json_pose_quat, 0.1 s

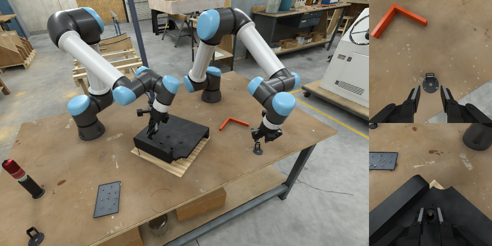R 373 -121 127, -10 -46 -88, -98 20 1, 22. L 632 359 91, -28 15 -95, 50 87 -1, 40. Camera 1076 -218 724, -72 29 -63, 41 91 -5
{"right": {"position": [0.373, -0.121, 0.127], "rotation": [0.188, 0.616, -0.750, 0.151], "gripper": 0.022}, "left": {"position": [0.632, 0.359, 0.091], "rotation": [0.156, -0.254, -0.954, -0.037], "gripper": 0.040}}

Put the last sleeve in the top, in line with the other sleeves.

{"right": {"position": [0.373, -0.121, 0.124], "gripper": 0.000}}
